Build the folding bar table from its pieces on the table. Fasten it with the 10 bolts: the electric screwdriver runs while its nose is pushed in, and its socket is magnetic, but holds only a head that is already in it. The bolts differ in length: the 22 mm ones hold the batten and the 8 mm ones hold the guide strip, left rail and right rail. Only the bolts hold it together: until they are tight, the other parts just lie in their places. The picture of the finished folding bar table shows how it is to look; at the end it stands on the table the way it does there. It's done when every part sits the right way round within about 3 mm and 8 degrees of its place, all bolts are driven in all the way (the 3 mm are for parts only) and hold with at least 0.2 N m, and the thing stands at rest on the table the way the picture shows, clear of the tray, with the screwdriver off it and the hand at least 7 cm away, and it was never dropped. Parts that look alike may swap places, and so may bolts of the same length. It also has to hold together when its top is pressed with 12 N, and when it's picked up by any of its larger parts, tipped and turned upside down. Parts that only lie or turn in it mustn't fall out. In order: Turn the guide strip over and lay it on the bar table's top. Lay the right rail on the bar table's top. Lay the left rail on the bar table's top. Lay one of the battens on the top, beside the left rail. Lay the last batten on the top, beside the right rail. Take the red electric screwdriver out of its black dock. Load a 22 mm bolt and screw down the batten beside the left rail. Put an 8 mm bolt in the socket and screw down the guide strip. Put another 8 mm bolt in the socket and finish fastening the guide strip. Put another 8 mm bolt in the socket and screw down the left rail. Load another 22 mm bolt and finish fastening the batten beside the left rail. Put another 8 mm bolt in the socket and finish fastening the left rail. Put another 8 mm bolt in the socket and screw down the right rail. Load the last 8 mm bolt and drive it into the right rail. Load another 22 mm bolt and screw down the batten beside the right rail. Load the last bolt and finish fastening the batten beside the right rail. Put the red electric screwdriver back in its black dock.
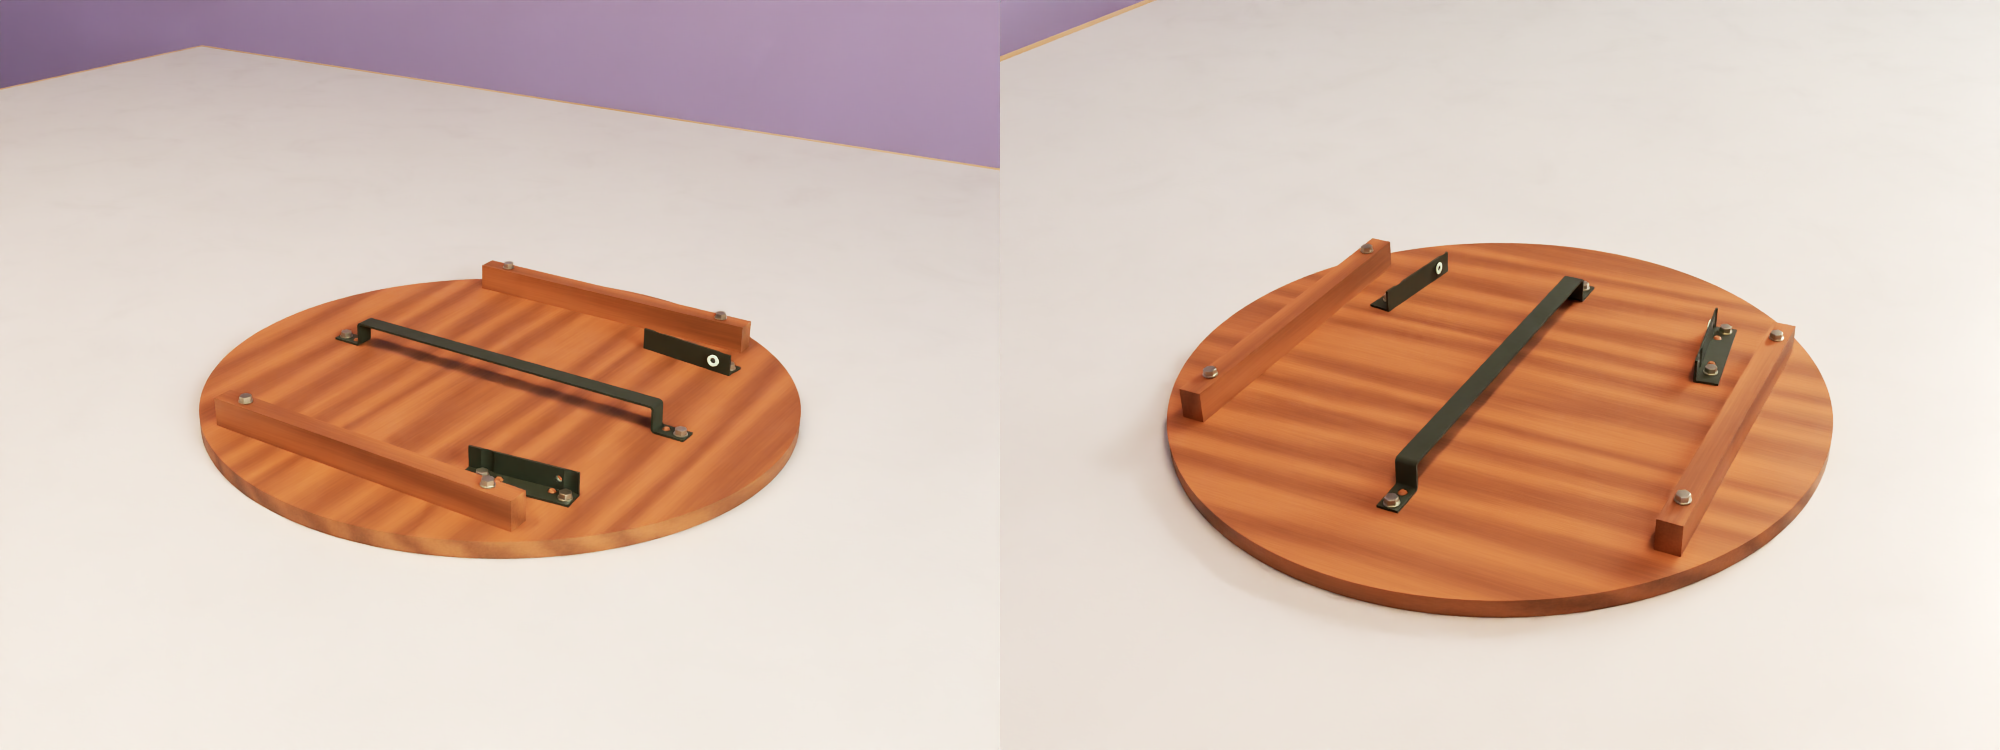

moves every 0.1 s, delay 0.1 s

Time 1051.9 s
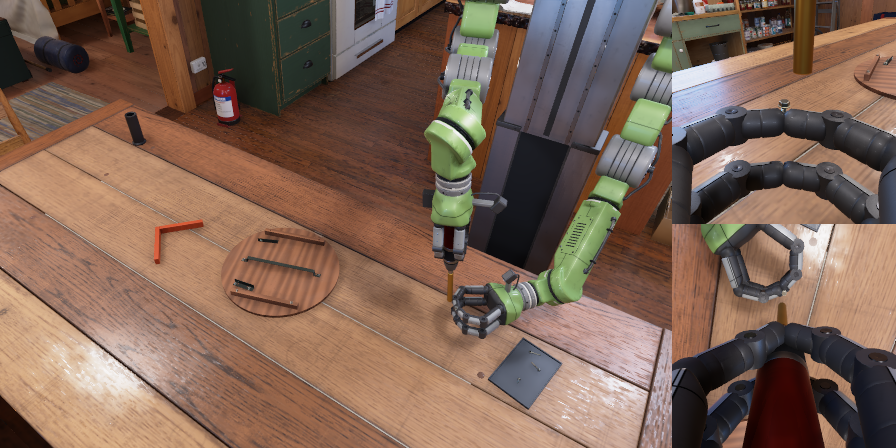C543 R555668409512599494466498406000t520495645i518506645m482508645r482489646e569617485 L563714404403509476477509597000t518505630i518494630m482494630r482506630e658655463

L500497501
hold
hold
hold
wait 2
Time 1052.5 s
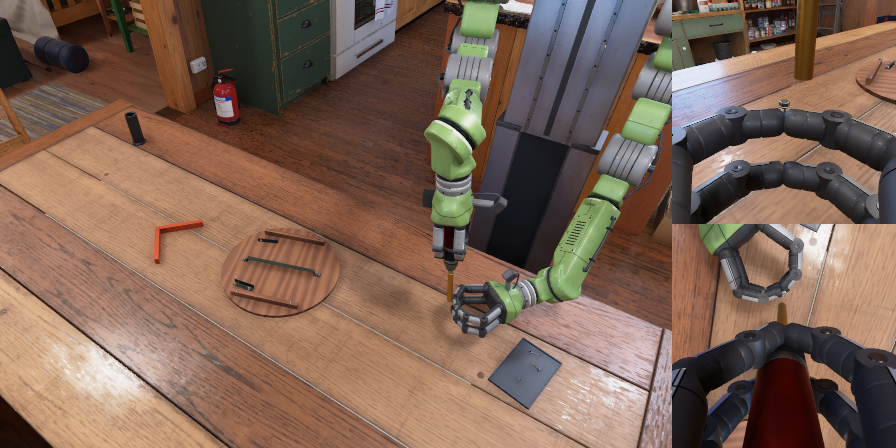C543 R555669409512599494466498406000t520495645i518506645m482508645r482489646e569617485 L563714404404509475475508597000t518506630i518494630m482494630r482506630e659655464

hold
hold
hold
hold
hold
hold
hold
hold
hold
hold
hold
hold
hold
hold
Li500508495
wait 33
L500499501501500500500t500493496i500511493m500510494r500490494
L499499502502500500500i500512492m500511493r500489493
L498498503503500501500t500493495r500488493
L496497505506500502500m500512493
L495497505508499503500
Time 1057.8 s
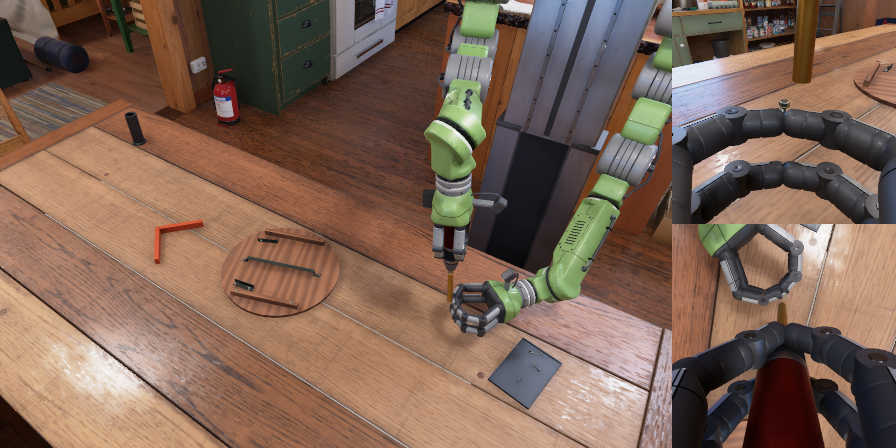C543 R555669409512599494466498406000t520495645i518506645m482508645r482489646e569617485 L562713404404509475475504597000t518505630i518494630m482494630r482506630e659654464

L494497506509499503500
L495497505508499502500
L496498504506500501500
L498498503504500501500
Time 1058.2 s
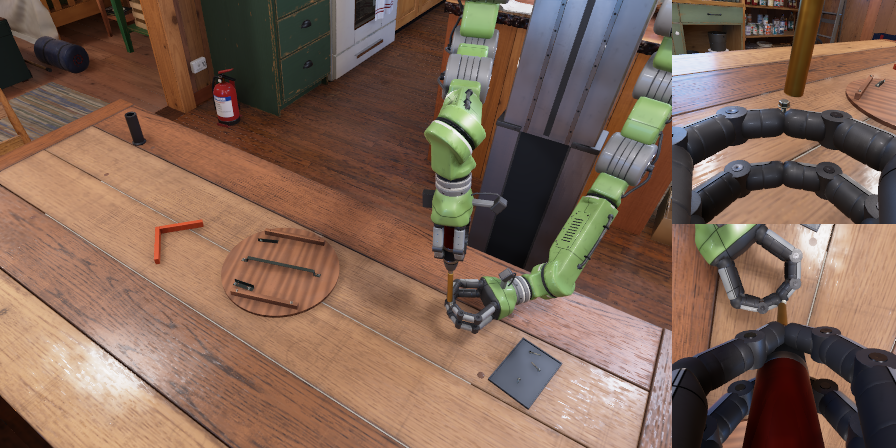C543 R555669409512599494466498406000t520495645i518506645m482508645r482489646e569617485 L560712406404509475474492596000t518505630i518494630m482494630r482506630e658654464

L499497502
L500496501
L500497501
L500498501
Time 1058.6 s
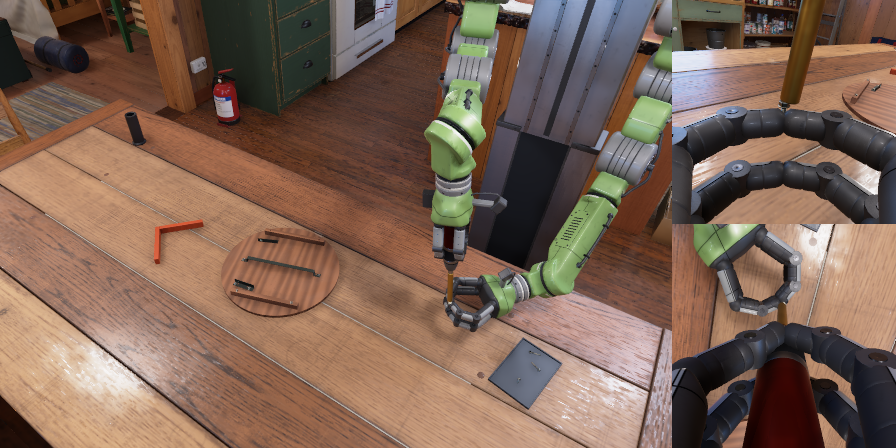C543 R555669409512599494466498406000t520495645i518506645m482508645r482489646e569617485 L559711407404509475474489596000t518505630i518494630m482494630r482506630e659654465

L500498502
hold
hold
L500498501
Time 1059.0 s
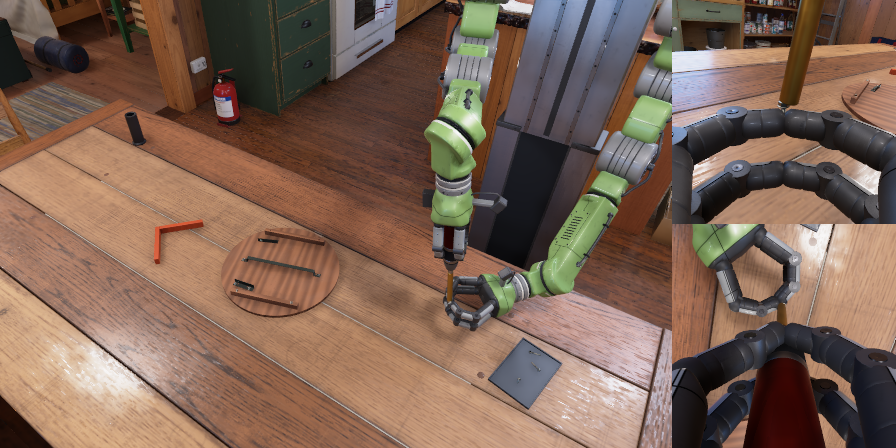C543 R555668409512599494466498406000t520495645i518506645m482508645r482489646e569617485 L559711407404509475474489596000t518505630i518494630m482494630r482506630e659654465

L500498502
Lt500494497i500509495m500510494r500490494
Lt500494496i500510494m500511493r500489493
L500499502t500493496m500512493r500488493
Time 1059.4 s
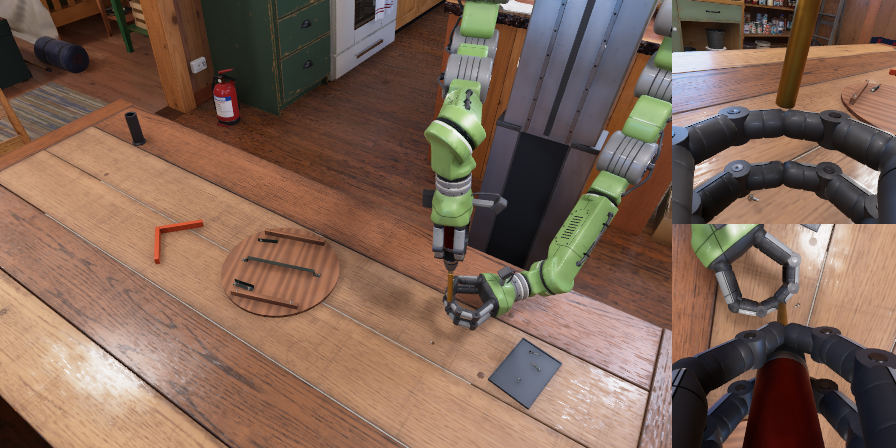C543 R555669409512599494466498406000t520495645i518506645m482508645r482489646e569617485 L559711407404509475474489596000t518504630i518495630m482494630r482506630e659654465

Li500511493r500488492
hold
L500499501499500500500m500512492
L500500501496500499500
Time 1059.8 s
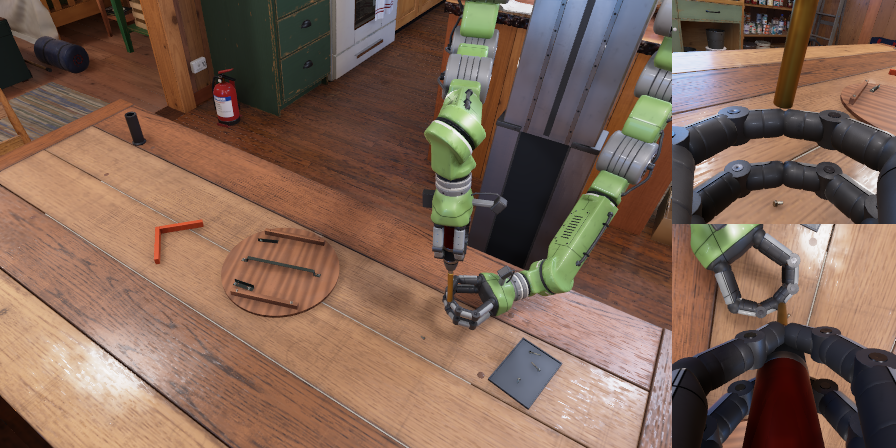C543 R555669409512599494466498406000t520495645i518506645m482508645r482489646e569617485 L559711407404509475474489596000t518504630i518495630m482494630r482506630e659654465

L501500500493501498500
L501499498491501498500
L501498497490501498500
L501498498491501498500
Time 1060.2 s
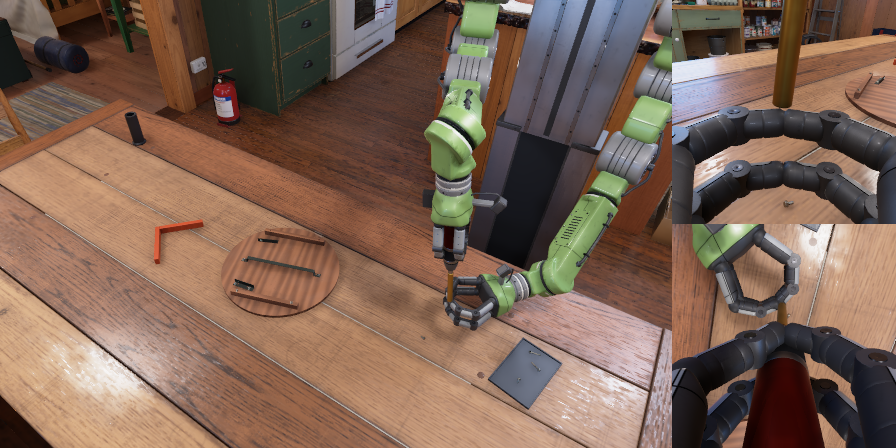C543 R555669409512599494466498406000t520495645i518506645m482508645r482489646e569617485 L559711407404508475475500597000t518504630i518495630m482494630r482506630e659654465

hold
L501499501498500499500
hold
hold
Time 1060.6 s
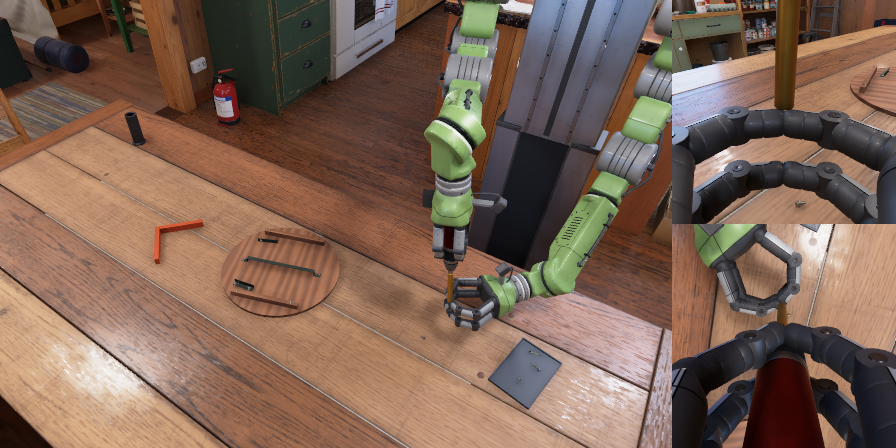C543 R555669409512599494466498406000t520495645i518506645m482508645r482489646e569617485 L559711406404509475476507597000t518504630i518495630m482494630r482506630e659654465

L500499501
hold
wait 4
R501499501499493500500e499505498
R501499501497479501500 Le499499499
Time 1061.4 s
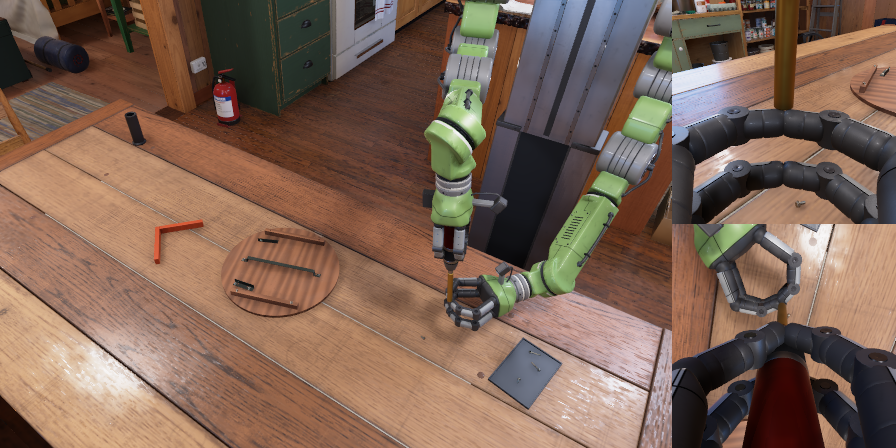C543 R555668409512599494467498406000t520495645i518506645m482508645r482489646e569617485 L559711406404509475476507597000t518504630i518495630m482494630r482506630e659654465

R500499501496468501500
R500497501496463502500
R501499501496467502500
R501498501497474501500
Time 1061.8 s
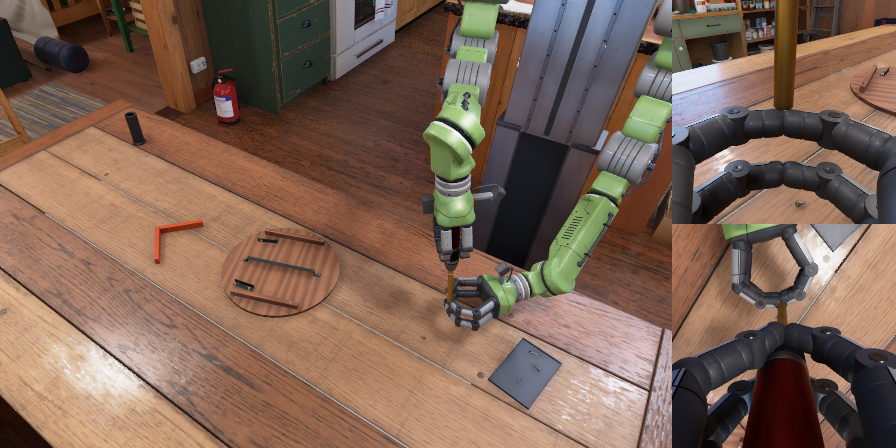C543 R555669409512599494511492401000t520495645i518506645m482508645r482489646e569619484 L559711406404509475476507597000t518504630i518495630m482494630r482506630e659654465

R501498501499492500500
R500499501502516499500
R500499502504536499500
R500499502505547498500e501495502
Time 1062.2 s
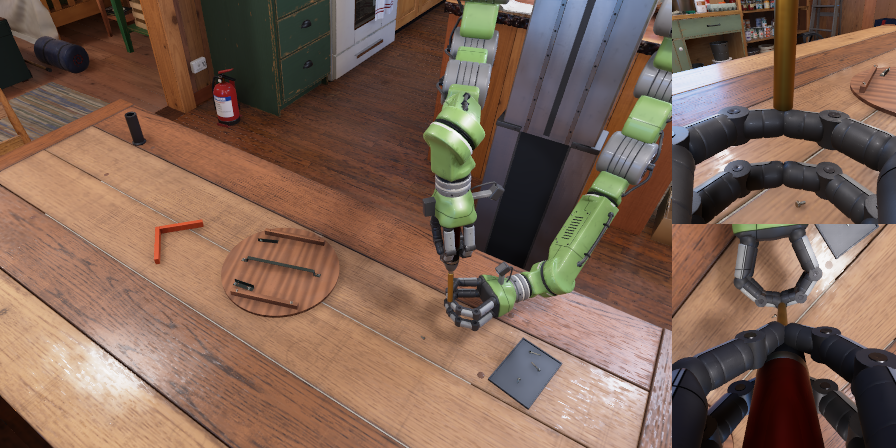C543 R555669409513599494510493401000t520495645i518506645m482508645r482489646e569620484 L559711406404509475476507597000t518504630i518495630m482494630r482506630e659654465

R500499502506551498500
R500499502506552497500
R501499501506549497500
R501499501505544498500
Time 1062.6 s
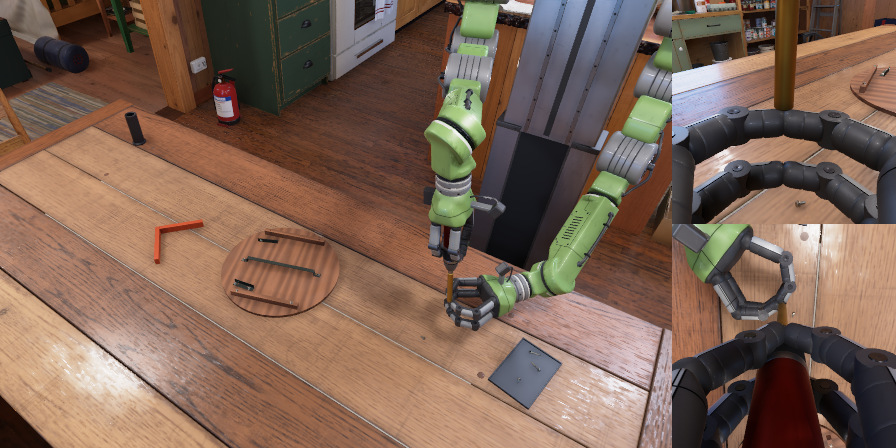C543 R556669409512599494442502419000t520495645i518506645m482508645r482489646e569617485 L559711406404509475476507597000t518504630i518495630m482494630r482506630e659654465

R501498501503529499500
R501498502500506500500
R500498502498484501500
R500498501497470501500
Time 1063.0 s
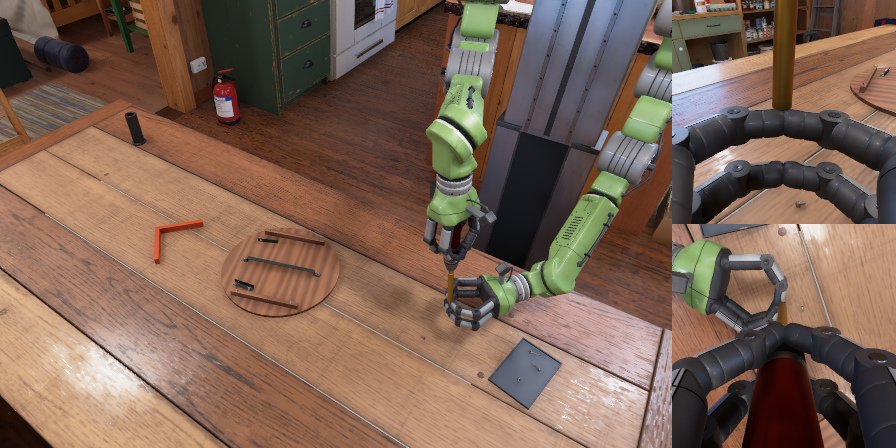C543 R556669408511599494425504434000t520495645i518506645m482508645r482489646e570615486 L559711406404509475476507597000t518504630i518495630m482494630r482506630e659654465

R500499500496464502500e498509496
R501499501495463502500
R501498501496472501500
R500498501498486500500
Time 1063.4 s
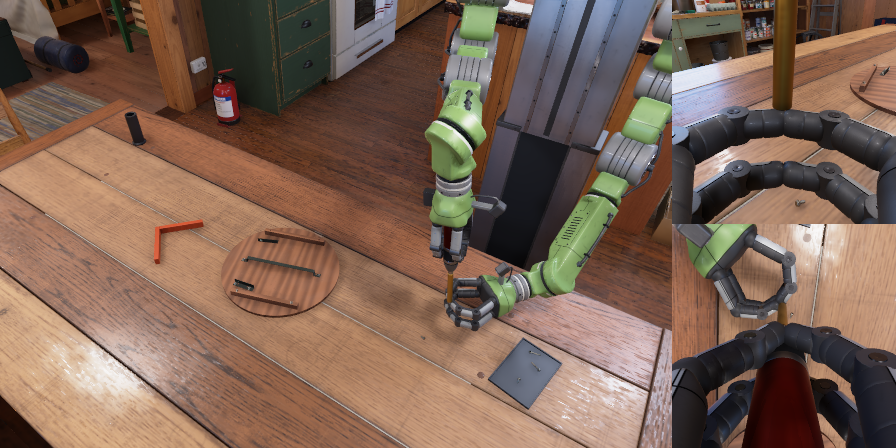C543 R556668408512599493460498408000t520495645i518506645m482508645r482489646e569618485 L559711406404509475476507597000t518504630i518495630m482494630r482506630e660655466

R500499501500496500500
hold
hold
hold
hold
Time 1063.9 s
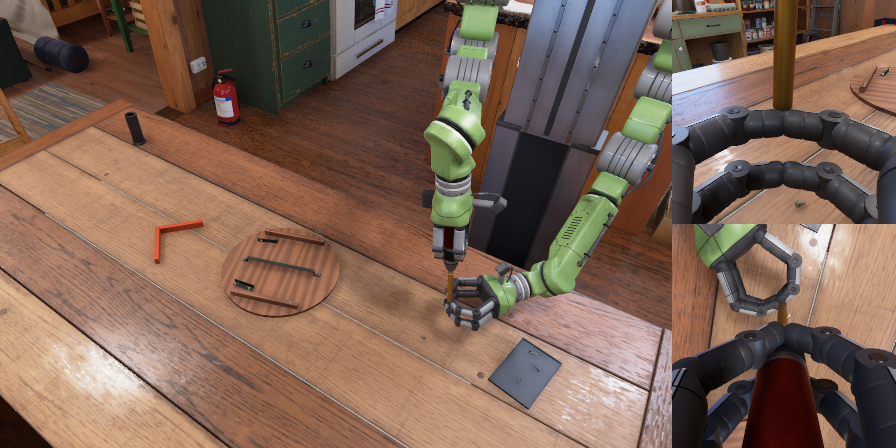C543 R555669408512599494467498406000t520495645i518506645m482508645r482489646e569618484 L559711406404509475476507597000t518504630i518495630m482494630r482506630e660655466

R501499502
Lm500512493r500488493
Lt500495497i500508495m500510495r500490495
Lt500496497i500507496m500508495r500492495
Lt500496498i500506497m500507496r500493496
Lt500497498i500505497m500506496
L501500501m500506497r500494497
L501501501i500504498
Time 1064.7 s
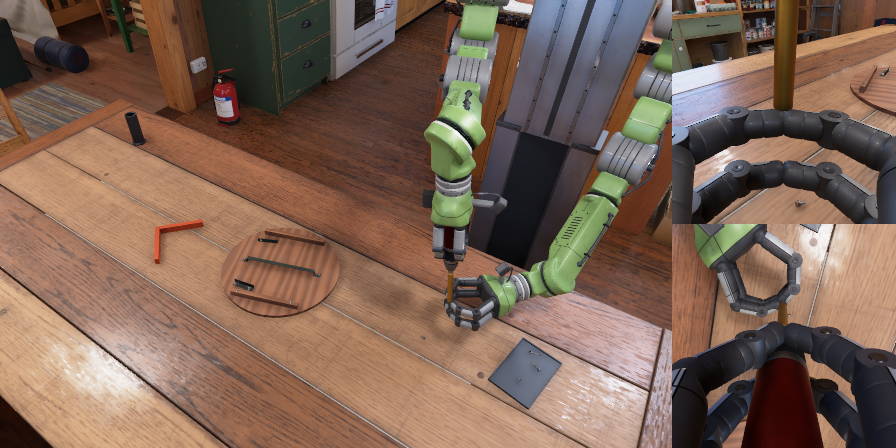C543 R556669409512599494466498406000t520495645i518506645m482508645r482489646e569618485 L559711406404509475476507597000t518504630i518495630m482494631r482506631e660655466

L501502500t500498499m500505497r500495497
R500498501 L501504500
L501505501
L501506501
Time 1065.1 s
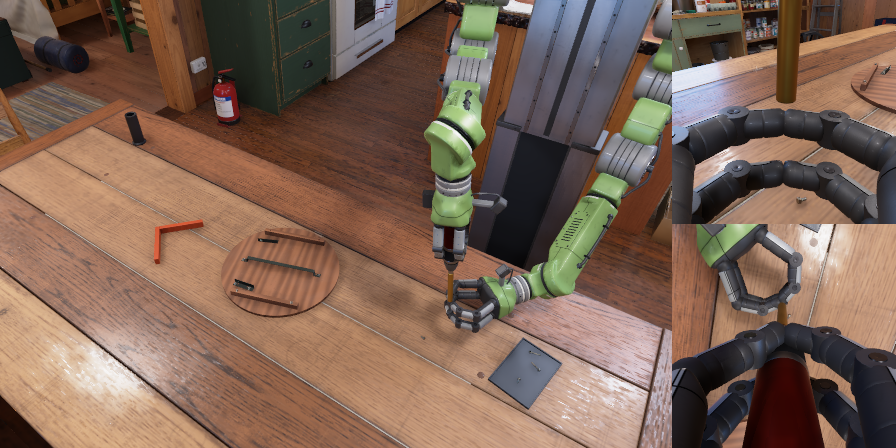C543 R555669409512599494466498406000t520495645i518506645m482508645r482489646e569618485 L560712406404509475476507597000t518504630i518495630m482494631r482506631e659655465

L501506501
L501504500
L501503501
hold
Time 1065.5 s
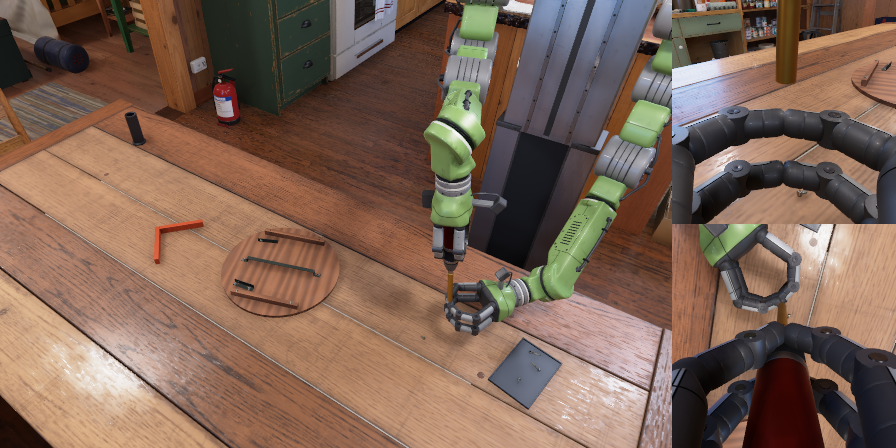C543 R555669409512599494466498406000t520495645i518506645m482508645r482489646e569618485 L560715406404509475476507597000t518504630i518495630m482494631r482506631e658656464

hold
hold
hold
hold
Li500503498
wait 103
B501497500
B505487500
B510473500
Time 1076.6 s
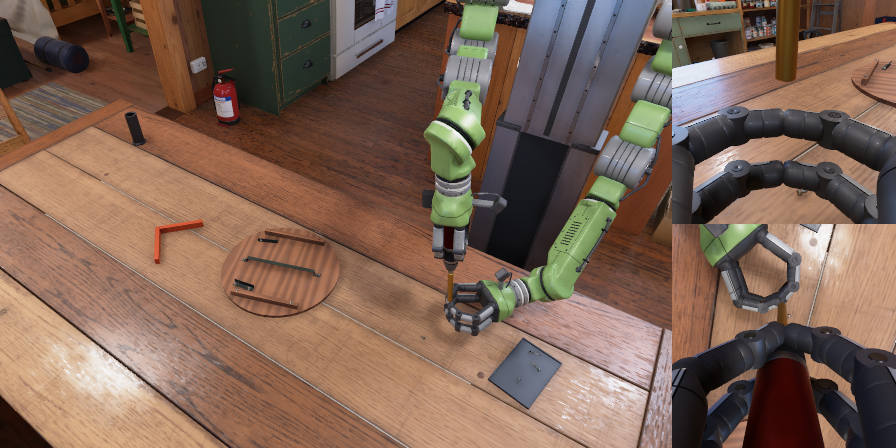C543 R555669409512599494466498406000t520495645i518506645m482508645r482489646e567618485 L559715406404509475476507597000t518504630i518495630m482494631r482506631e656656464

B515459500
B518449500
B520444500
B520444500
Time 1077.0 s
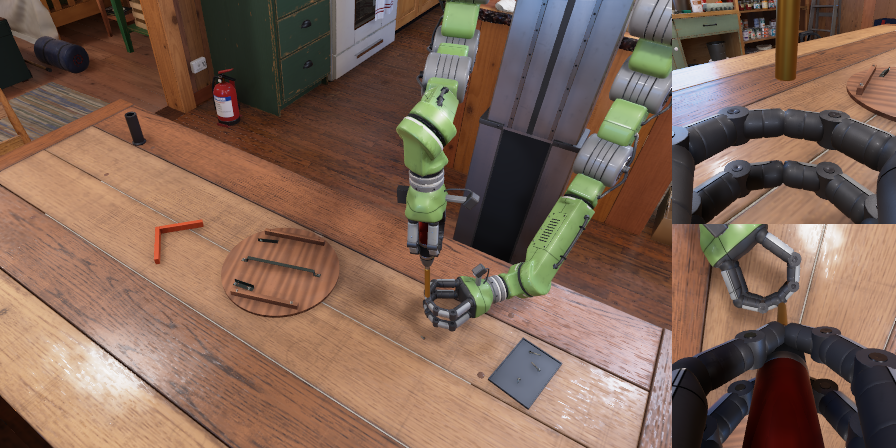C543 R537669413512599494466498406000t520495645i518506645m482508645r482489646e547618490 L541715411404509475476507597000t518504630i518495630m482494631r482506631e636656469

B518449500
B515458500
B510470500
B505485500
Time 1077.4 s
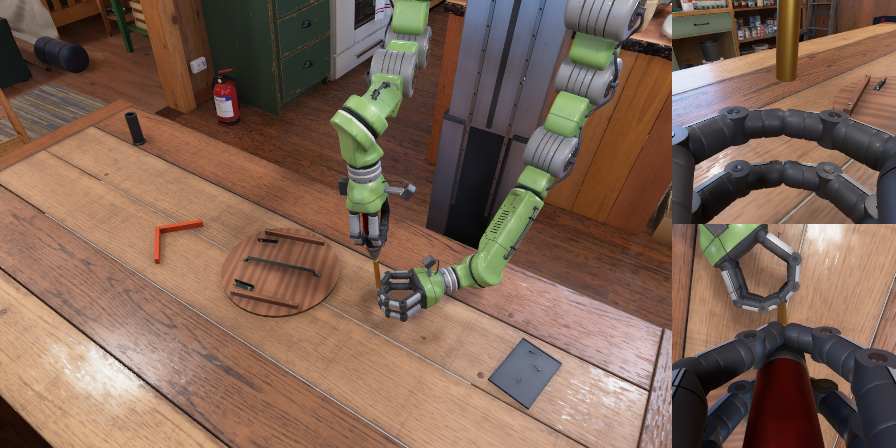C543 R516669419513599494466498406000t520495645i518506645m482508645r482489646e532618494 L521715416404509475476507597000t518504630i518495630m482494631r482506631e621656474

hold
hold
hold
hold
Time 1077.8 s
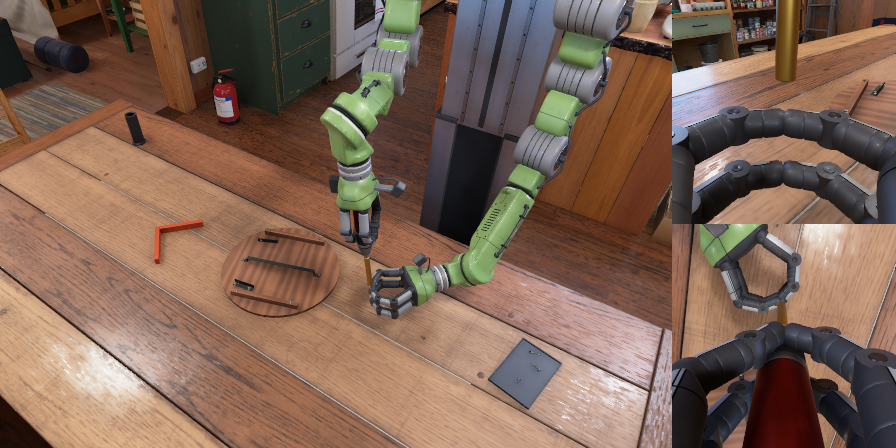C543 R514668420512599494466498406000t520495645i518506645m482508645r482489646e528618496 L519715417404509475476507597000t518504630i518495630m482494631r482506631e617656475

hold
hold
hold
hold
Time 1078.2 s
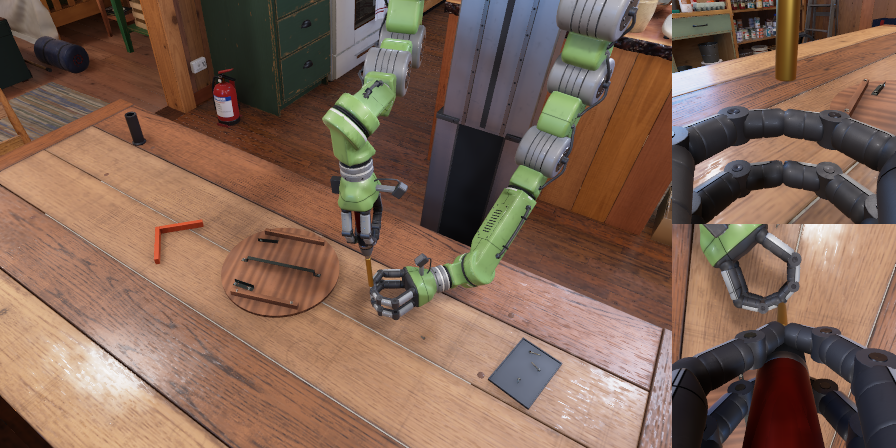C543 R514669419512599494466498406000t520495645i518506645m482508645r482489646e528618495 L518715417404509475476507597000t518504630i518495630m482494631r482506631e617656474

hold
hold
hold
hold
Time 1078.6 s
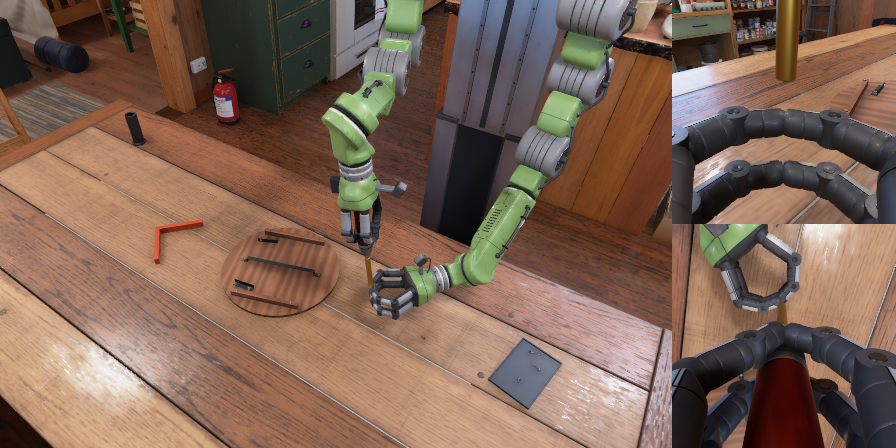C543 R514669419512599494466498406000t520495645i518506645m482508645r482489646e528618495 L519715417404509475476507597000t518504630i518495630m482494631r482506631e617656475

hold
hold
L501499501499500500500m500504498r500496498
L502500501497502500500t500500499i500501499m500502498r500498498
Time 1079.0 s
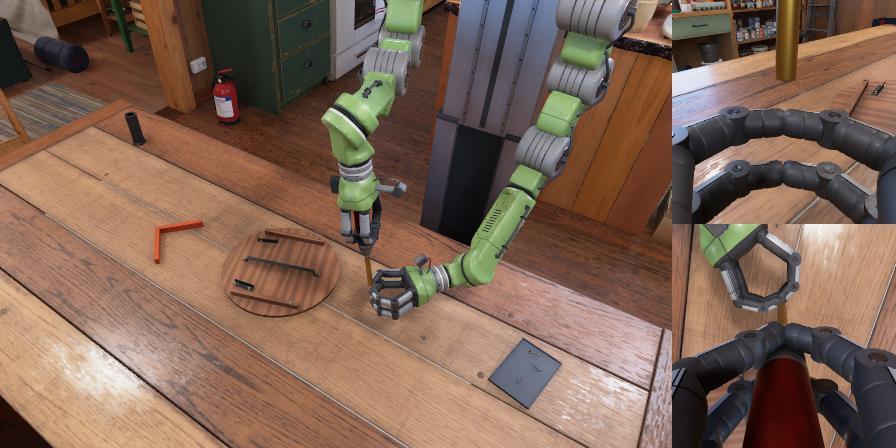C543 R514669419512599494466498406000t520495645i518506645m482508645r482489646e528618495 L518715417404509475476507597000t518504630i518495630m482494631r482506631e617656475

L502501500494504499500t500504500i500497500m500498499r500502499
L503501499489507497500t500506501i500495501m500496500r500504500
L505502499483510496500r500504500
L506503499478513496500t500503500
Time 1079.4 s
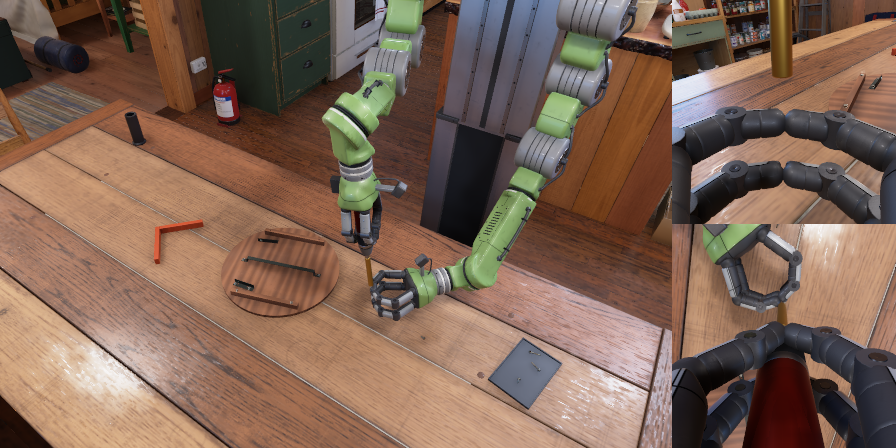C543 R514669419512599494466498406000t520495645i518506645m482508645r482489646e528618495 L519715416403509480481516597000t518508630i518493630m482492630r482508630e616656473

L506503498474516495500
L507503498471518495500i500499500
L508504498470519495500
L508503498470519495500
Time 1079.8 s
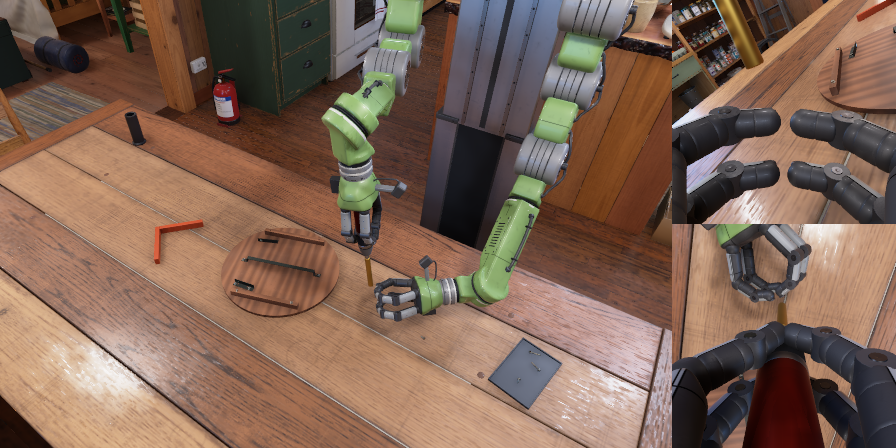C543 R514669419512599494466498406000t520495645i518506645m482508645r482489646e528618495 L522717416401511497503550586005t518511630i518490631m482490631r482510630e613656466

L507503498470519495500
L507503498470520496500
L507502497470520496500
L507502498471521496500
